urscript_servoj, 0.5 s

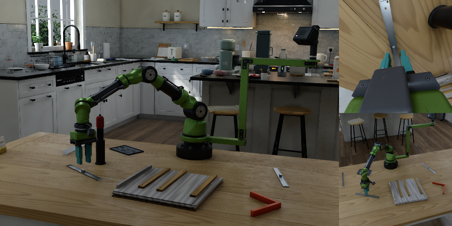R joints 40 51 0 67 -21 73 59, 416 -350 812, 0 1 -100, -87 49 1, 30. Camera 1947 514 1327, -93 -31 -18, -31 95 2
servoj([0.7037, 0.8838, 0.0041, 1.1736, -0.3594, 1.2766, 1.0285])
rq_move(175)

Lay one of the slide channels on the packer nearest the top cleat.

servoj([0.7052, 0.9094, 0.0052, 1.1681, -0.3490, 1.2529, 1.0364])
rq_move(202)
